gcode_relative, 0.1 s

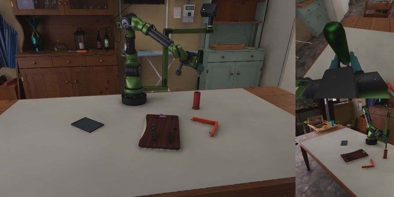R 176 368 255, -43 75 -50, 87 50 0, 33. Camera 1257 -93 507, -92 14 -36, 15 99 0

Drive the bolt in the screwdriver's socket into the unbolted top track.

G91 G1 X6.9 Y-5.2 Z-1.3 A0.0 B0.0 C0.0 S0.0
